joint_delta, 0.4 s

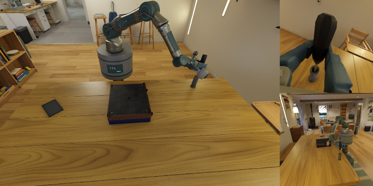R joints -49 58 82 106 55 42, 389 715 981, -25 92 -29, 97 25 -2, 31. Torso joints 208. Base. Camera 1226 149 1467, -74 7 -67, 7 100 2

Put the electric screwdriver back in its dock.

R499554481524510459469 B500500500
